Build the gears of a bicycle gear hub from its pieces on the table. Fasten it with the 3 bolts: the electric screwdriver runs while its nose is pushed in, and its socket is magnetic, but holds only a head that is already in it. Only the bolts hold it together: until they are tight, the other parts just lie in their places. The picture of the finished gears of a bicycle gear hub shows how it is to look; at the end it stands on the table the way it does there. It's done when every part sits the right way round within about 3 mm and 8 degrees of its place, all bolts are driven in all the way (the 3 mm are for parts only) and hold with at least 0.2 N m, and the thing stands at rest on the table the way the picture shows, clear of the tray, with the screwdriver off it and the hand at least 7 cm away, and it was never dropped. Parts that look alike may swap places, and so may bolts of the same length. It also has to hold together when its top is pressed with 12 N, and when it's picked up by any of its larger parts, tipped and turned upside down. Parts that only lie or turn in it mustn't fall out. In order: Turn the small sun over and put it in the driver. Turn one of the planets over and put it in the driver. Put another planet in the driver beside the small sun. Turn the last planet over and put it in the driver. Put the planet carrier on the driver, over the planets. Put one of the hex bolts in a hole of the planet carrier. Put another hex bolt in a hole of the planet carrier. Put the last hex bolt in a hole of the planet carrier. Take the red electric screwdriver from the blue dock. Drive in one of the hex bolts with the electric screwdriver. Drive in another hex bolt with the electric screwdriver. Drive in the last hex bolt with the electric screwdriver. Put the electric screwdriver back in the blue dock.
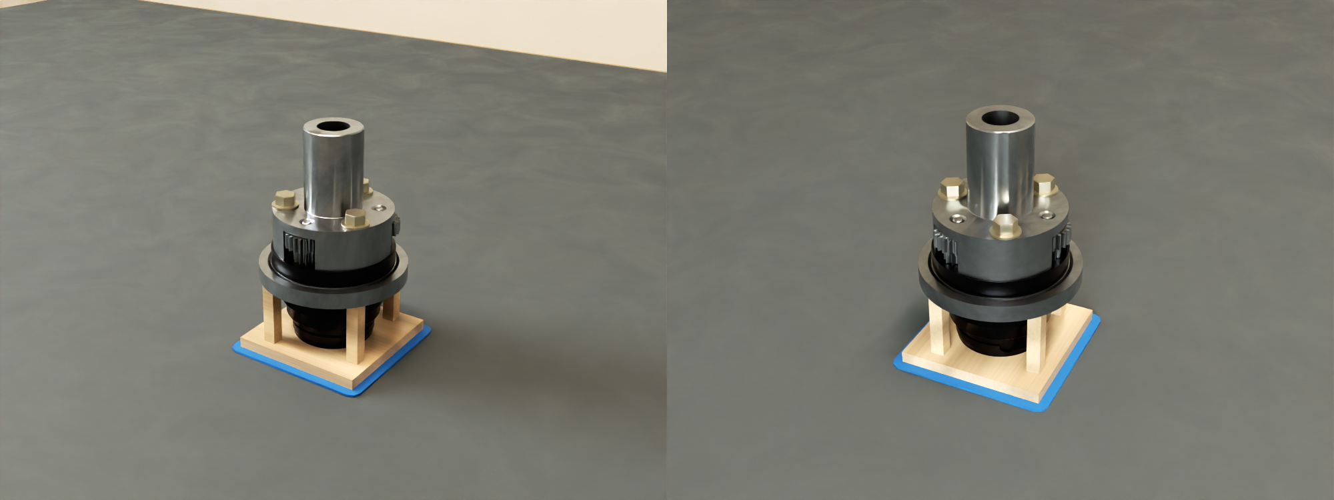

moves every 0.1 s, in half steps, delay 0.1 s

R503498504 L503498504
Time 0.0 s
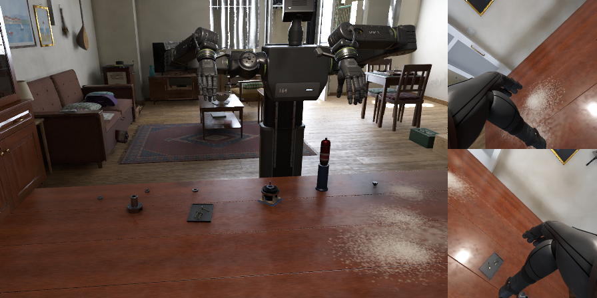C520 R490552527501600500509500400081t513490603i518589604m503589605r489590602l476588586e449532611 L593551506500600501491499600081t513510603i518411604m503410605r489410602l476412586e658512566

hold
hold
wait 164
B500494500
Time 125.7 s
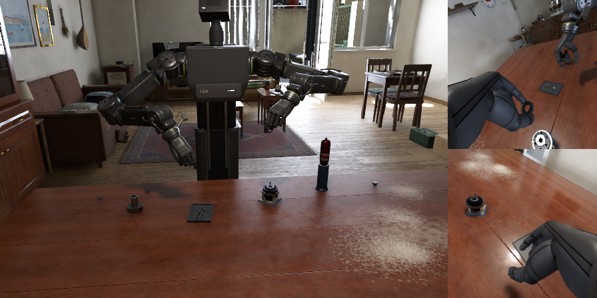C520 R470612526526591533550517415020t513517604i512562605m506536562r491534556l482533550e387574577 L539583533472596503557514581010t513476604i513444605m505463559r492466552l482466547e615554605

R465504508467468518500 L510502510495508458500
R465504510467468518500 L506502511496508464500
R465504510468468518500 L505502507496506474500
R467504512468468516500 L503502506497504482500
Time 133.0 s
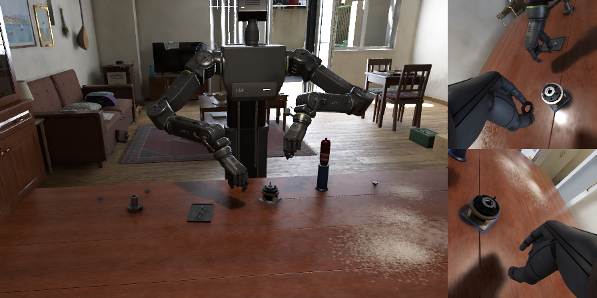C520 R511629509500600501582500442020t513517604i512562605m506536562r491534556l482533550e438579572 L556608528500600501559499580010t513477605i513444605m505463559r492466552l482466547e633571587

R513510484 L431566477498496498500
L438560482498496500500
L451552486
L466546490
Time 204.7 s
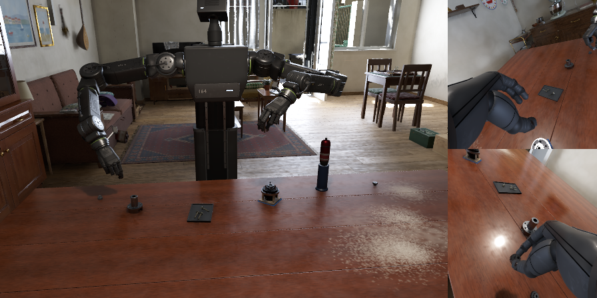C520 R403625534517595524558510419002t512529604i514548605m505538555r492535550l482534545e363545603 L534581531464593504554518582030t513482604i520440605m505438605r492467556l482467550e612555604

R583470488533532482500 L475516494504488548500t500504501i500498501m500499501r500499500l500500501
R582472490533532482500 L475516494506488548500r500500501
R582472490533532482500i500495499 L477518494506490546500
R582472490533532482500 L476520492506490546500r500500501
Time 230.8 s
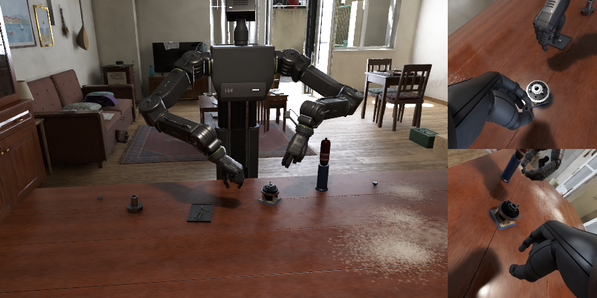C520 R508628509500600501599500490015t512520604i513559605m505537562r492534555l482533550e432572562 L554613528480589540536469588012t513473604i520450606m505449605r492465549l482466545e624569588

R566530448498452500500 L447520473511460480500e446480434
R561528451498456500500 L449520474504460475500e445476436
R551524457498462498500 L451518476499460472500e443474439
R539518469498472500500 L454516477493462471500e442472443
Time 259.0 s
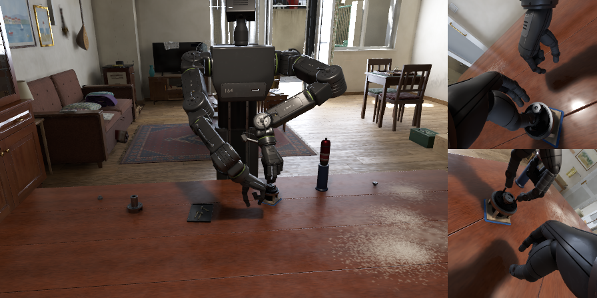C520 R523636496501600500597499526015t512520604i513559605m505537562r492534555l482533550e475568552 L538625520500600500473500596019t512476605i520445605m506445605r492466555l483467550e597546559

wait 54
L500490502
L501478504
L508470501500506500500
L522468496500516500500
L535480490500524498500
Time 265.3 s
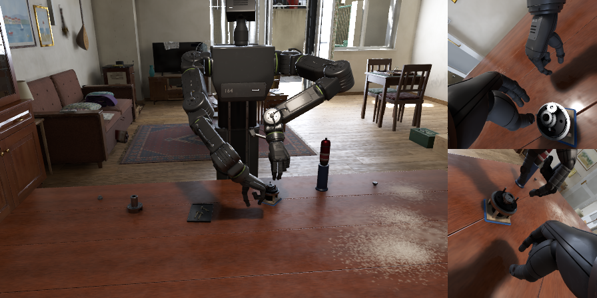C520 R523636496501600500597499526015t512520604i513559605m505537562r492534555l482533550e475568552 L544622518500600500487500599019t512476605i520445605m506445605r492466555l483467550e605542562

L504542501
L501532504
L498522502
hold
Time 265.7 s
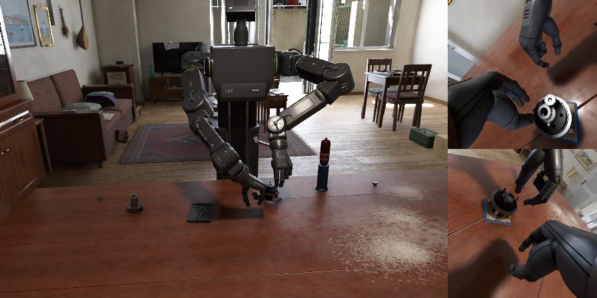C520 R523636496501600500597499526015t512520604i513559605m505537562r492534555l482533550e475568552 L546629518500600500490500600019t512476605i520445605m506445605r492466555l483467550e605545562

L496506501
L496502501
L494500503
hold
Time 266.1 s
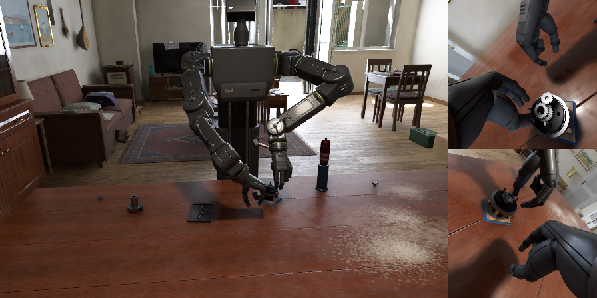C520 R523636496501600500597499526015t512520604i513559605m505537562r492534555l482533550e475568552 L545630518500600500490500600019t512476605i520445605m506445605r492466555l483467550e604546562

hold
L501498504
L505498503
L507494503
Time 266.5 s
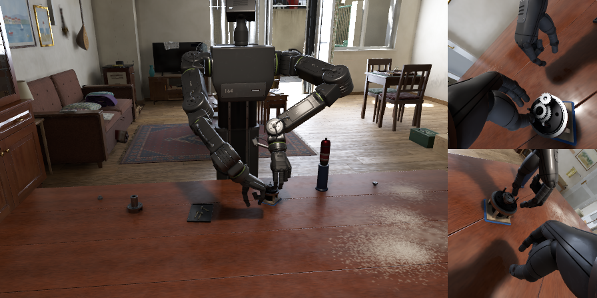C520 R523636496501600500597499526015t512520604i513559605m505537562r492534555l482533550e475568552 L545630518500600500490500600019t512476605i520445605m506445605r492466555l483467550e604546562

L507488503
L503478508
L500470514
L497466521
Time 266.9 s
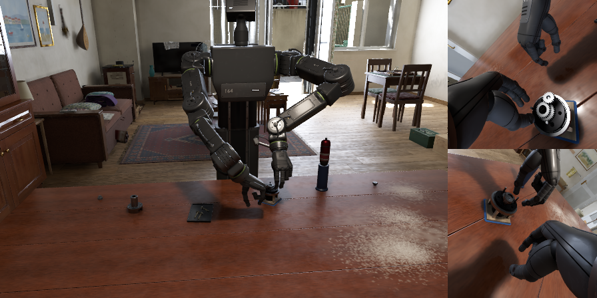C520 R523636496501600500597499526015t512520604i513559605m505537562r492534555l482533550e475568552 L546629519500600500490500600019t512476605i520445605m506445605r492466555l483467550e605545563

L498470525
L499478520
L498488514
L499494508
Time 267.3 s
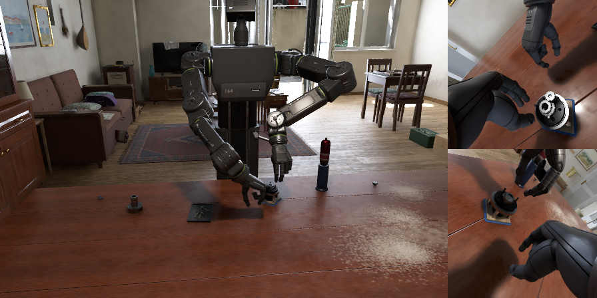C520 R523636496501600500597499526015t512520604i513559605m505537562r492534555l482533550e475568552 L546624522500600500490500600019t512476605i520445605m506445605r492466555l483467550e607543564

hold
hold
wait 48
L498496500
L494492501
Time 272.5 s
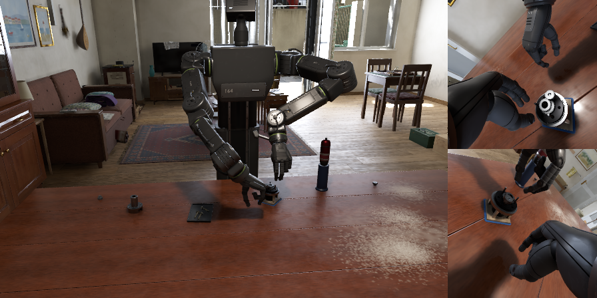C520 R523636496501600500597499526015t512520604i513559605m505537562r492534555l482533550e475568552 L546624522500600500490500600019t512476605i520445605m506445605r492466555l483467550e608543564

L486488498
L471488495500496500500e471494485
L458492491
L448502491498494500500
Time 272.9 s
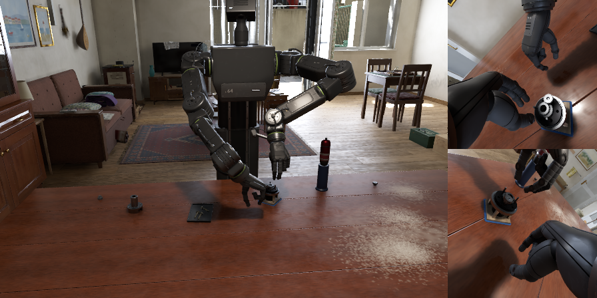C520 R523636496500600500597500526015t512520604i513559605m505537562r492534555l482533550e475568552 L543622522500600500489500599019t512476605i520445605m506445605r492466555l483467550e606542563

L452516492498494500500
L464530494
L481536495
L491532497
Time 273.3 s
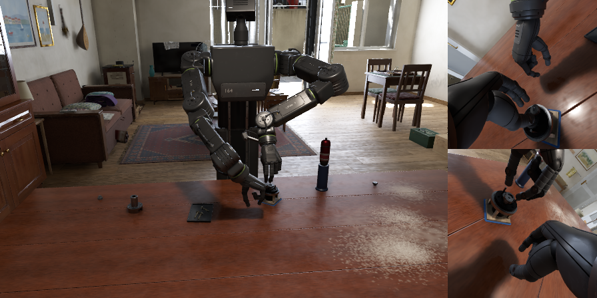C520 R523636496501600500597499526015t512520604i513559605m505537562r492534555l482533550e476568552 L536626520500600500487500599019t512476605i520445605m506445605r492466555l483467550e598546560

L498524500
L498516502500500500500
Le493502497
hold
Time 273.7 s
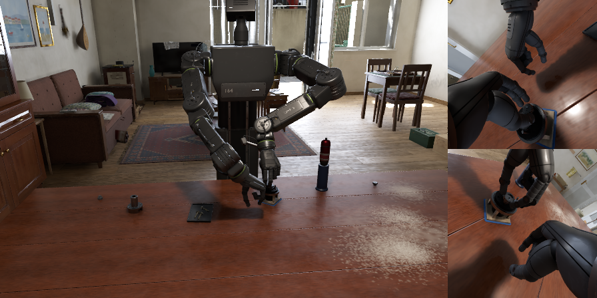C520 R523636496501600500597499526015t512520604i513559605m505537562r492534555l482533550e476568552 L536629520500600500486500599019t512476605i520445605m506445605r492466555l483467550e597548560

L500500500
hold
hold
hold
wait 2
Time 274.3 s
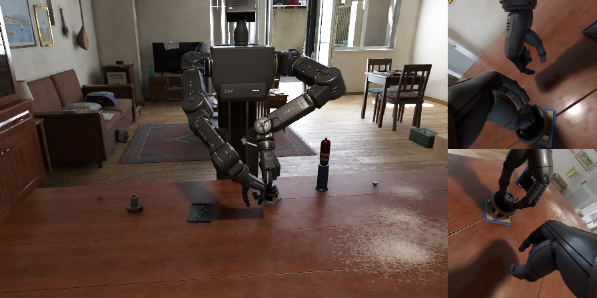C520 R523636496501600500597499526015t512520604i513559605m505537562r492534555l482533550e475569552 L536630520500600500486500599019t512476605i520445605m506445605r492466555l483467550e596548559

Lt500497500i500502500m500502500
Lt500494500i500505500m500504500
Lm500504500
Lt500499500i500505500m500505500
Lt500495498i500501499m500501499
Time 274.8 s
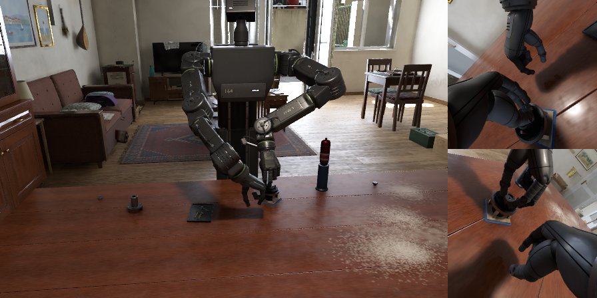C520 R523636496501600500597499526015t512520604i513559605m505537562r492534555l482533550e475569552 L536630520500600500486500599014t512474605i520448606m506448605r492466555l483467550e596548559

Lt501491497i499502499m500502499r500500498l500500498
Lt501490497
Li499503499m499503499r500500497l500500498
Lt501492498l500500498
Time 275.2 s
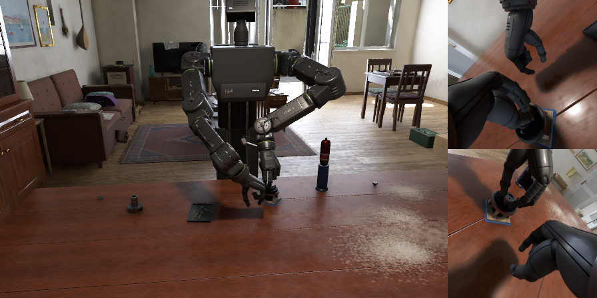C520 R523636496501600500597499526015t512520604i513559605m505537562r492534555l482533550e475569552 L536630520500600500486500599013t513473604i520448605m506448605r492466554l482467548e596548559

Lr500500498
Lm500503499r500500498l500500498
Lr500500498l500499498
hold
Lt500492498r500499498
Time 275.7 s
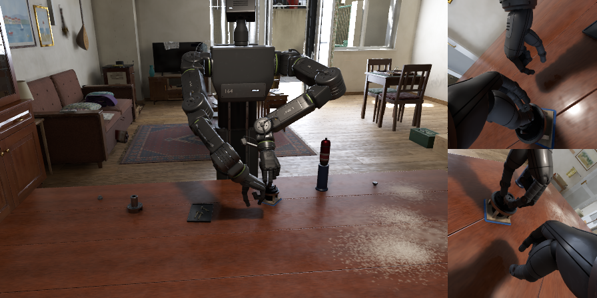C520 R523636496501600500597499526015t512520604i513559605m505537562r492534555l482533550e475569552 L536630520500600500486500599012t513473604i520449605m505448605r492466550l482466545e596548559

Ll500499499
hold
hold
L500498502
L500498502500498500500t500493498
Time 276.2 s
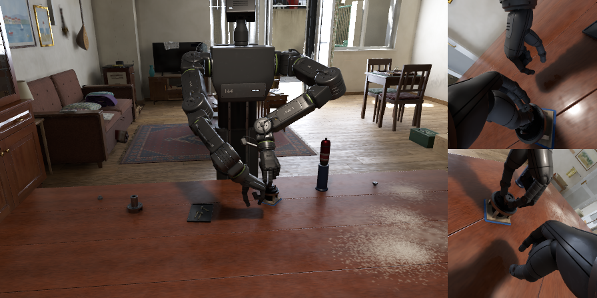C520 R523636496501600500597499526015t512520604i513559605m505537562r492534555l482533550e475569552 L535630520500600500486500599012t512473605i520449605m505448605r492465549l482465544e596548559

L500496502500496500500l500500501
L500498502500490500500m500502499
L500498502500484500500r499500501
L500498502500480500500
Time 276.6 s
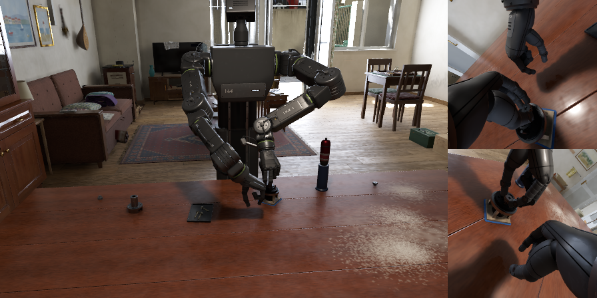C520 R523636496501600500597499526015t512520604i513559605m505537562r492534555l482533550e475569552 L536629520500600500483500599012t512473605i520449605m505448605r492465549l482465545e596548559

L500498502498478502500
L501500504495480507500
L501500504494484513500
L501500504493486517500
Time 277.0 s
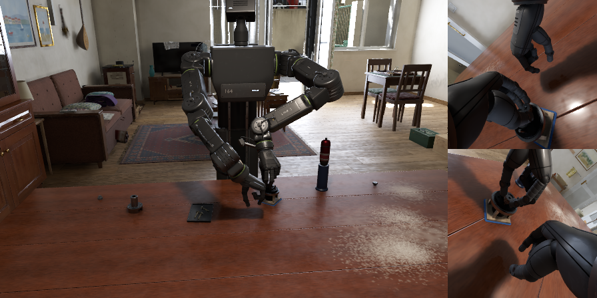C520 R523636496501600500597499526015t512520604i513559605m505537562r492534555l482533550e475569552 L536629520498600499472501596012t512473604i520448605m505448605r491465550l482465545e595550559

L501500504493494517500t501494499
L501500504494510511500e519498507
L501500504495524505500m500503499
L501500504494534501500
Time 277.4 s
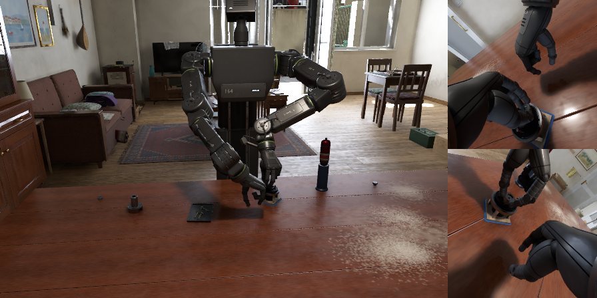C520 R523636496501600500597499526015t512520604i513559605m505537562r492534555l482533550e475569552 L535630520490599495471502596012t512473605i520449605m505448605r491465550l482465545e598551561

L500498502496528499500
L501500504500506500500
L501500504502482502500
L500500502504468501500
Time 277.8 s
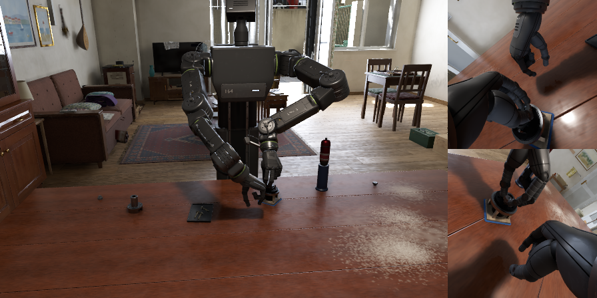C520 R523636496500600500597499526015t512520604i513559605m505537562r492534555l482533550e475569552 L536630520489599495482504598010t512471605i520449605m505449605r491465550l482465545e601550561

L498500502502474502500
L498498502500496500500t500496499e493498497
L500500502498516498500t500496499
L502500502496532499500
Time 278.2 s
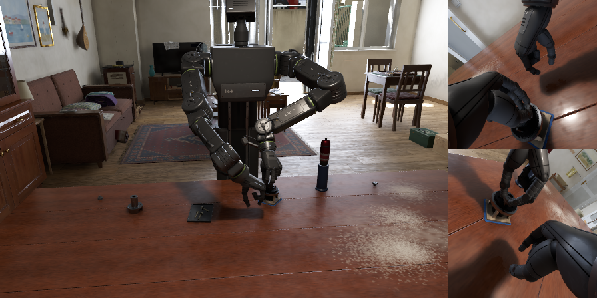C520 R523636496501600500597499526015t512520604i513559605m505537562r492534555l482533550e475569552 L535630520489599495472502596007t513470604i519450605m505449605r491465550l482465545e599552561

hold
L500498500498504500500
L500498500502482500500
L500498500504468501500e479508493
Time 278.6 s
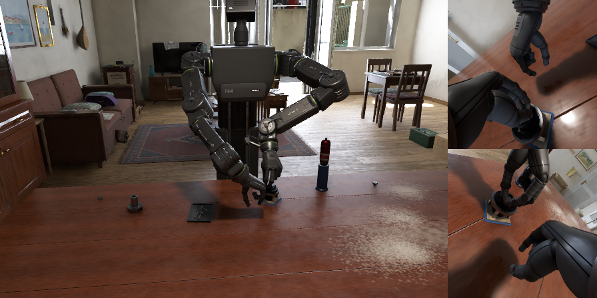C520 R523636496501600500597499526015t512520604i513559605m505537562r492534555l482533550e475569552 L536630520489599494479503598007t513469604i519451605m505450604r491465550l482465545e600551561

hold
L500500500500496500500
L500500500498518498500
L500500500496532499500
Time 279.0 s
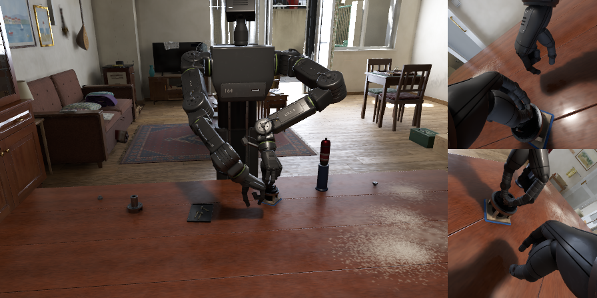C520 R523636496501600500597499526015t512520604i513559605m505537562r492534555l482533550e475568552 L536630520490599495472502596007t513470604i519451604m505450604r491465550l482465545e598551561

L500500502496526499500
L502500502498504500500t500496499
L503500504502482502500e489504496
L500502502504468501500
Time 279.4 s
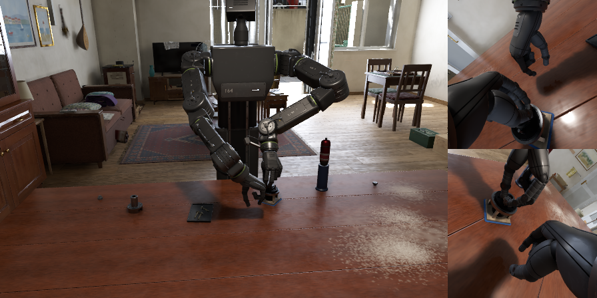C520 R523636496501600500597499526015t512520604i513559605m505537562r492534555l482533550e475568552 L536630520489599494481504598007t513470604i519451604m505450604r491465550l482465545e601551562

L498502502504472499500
L496500503503488493500
L496498503504506489500
L496498503504516487500
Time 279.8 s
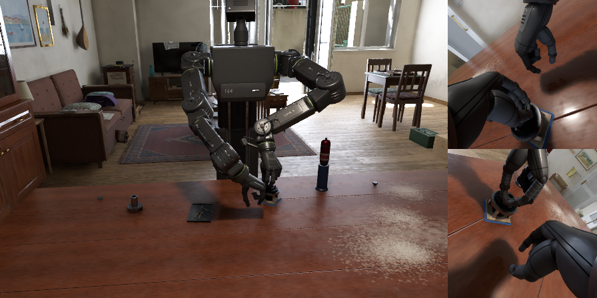C520 R523636496501600500597499526015t512520604i513559605m505537562r492534555l482533550e475568552 L536630520491599495469502595006t513469604i519451604m505450604r491465550l482465545e598552561

L496500503504518487500m500501500
hold
hold
Li500502500m500502499
